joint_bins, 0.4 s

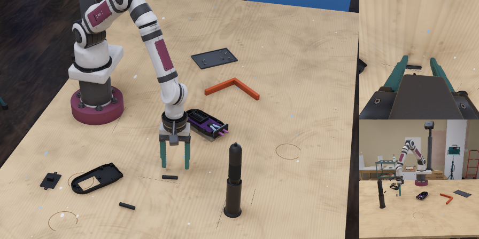R joints 35 42 106 -9 37 -143, 328 -227 29, 0 0 -100, 99 15 0, 54. Camera 686 -1460 1160, -21 77 -60, 96 26 -1

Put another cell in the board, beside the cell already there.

141 137 116 127 132 114 173
